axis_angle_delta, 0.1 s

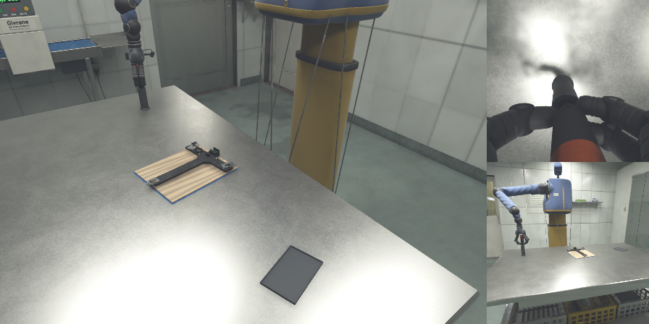R 606 -499 126, 4 8 -100, 34 94 9, 20, tips 0 -23 158, 15 18 160, -15 21 160. Base. Camera 1057 1067 669, -47 -70 -54, -83 56 0

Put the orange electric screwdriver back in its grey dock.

position: 0.0 0.1 -0.3; rotation: -0.33 0.92 -0.21 0.1; gripper: 0.5; thumb: 0.0 1.1 -0.5; index: 0.0 -0.8 -0.5; middle: 0.0 -0.9 -0.5
